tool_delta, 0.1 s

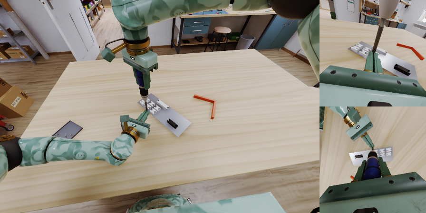R -61 273 330, 0 100 1, -75 0 66, 33. L -66 447 320, 36 20 91, 93 0 -36, 2. Base. Camera 520, 0 78 63, 100 0 0

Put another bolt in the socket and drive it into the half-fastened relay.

R500500498500499500490 L500500499500500500498 B500500500
